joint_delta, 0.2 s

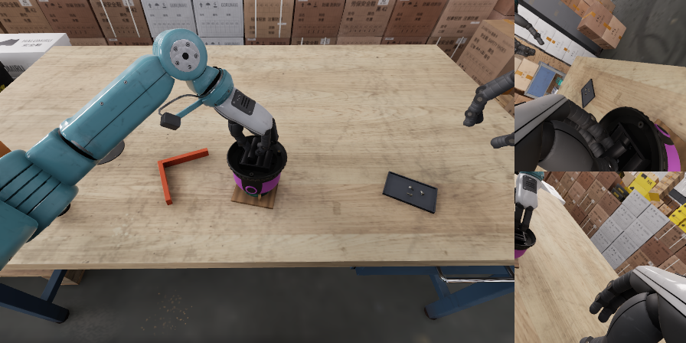R joints 25 76 13 124 85 -70 9, 478 -345 254, 19 9 -98, 89 41 21, 29, tips 15 25 124, 24 69 125, 6 69 125. L joints 76 16 -52 82 79 -81 -53, 561 7 134, 22 -4 -97, 22 98 1, 9, tips 15 -34 124, 23 -57 125, 6 -58 125. Torso joints 212. Base. Head 0 50. Camera 186 0 500, 64 0 -77, 0 -100 0

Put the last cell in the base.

R500500500500500500500501t500500500i500499500m500499500 L490505499511493510498491t502487496i499507497m499505498 B500500500
